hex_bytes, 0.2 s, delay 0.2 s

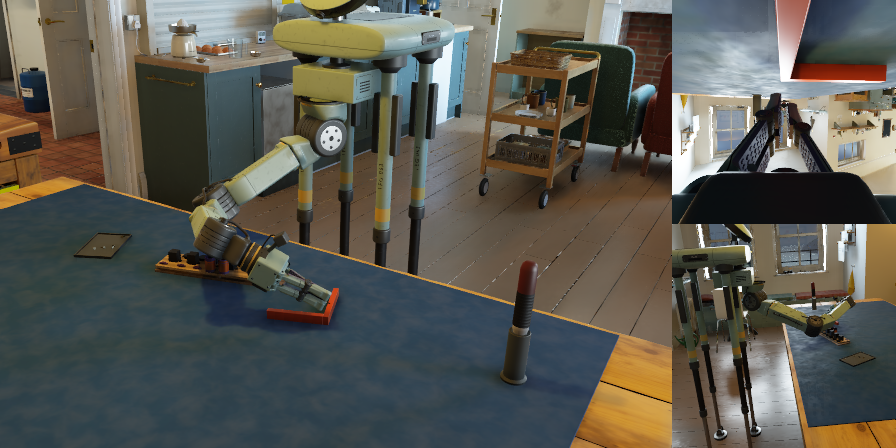R -17 642 1207, 88 44 -15, 16 1 99, 6. Base. Camera 707, 1 37 93, 100 -2 0

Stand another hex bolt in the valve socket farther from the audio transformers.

81695772C7BC9A74C5F7D800800800
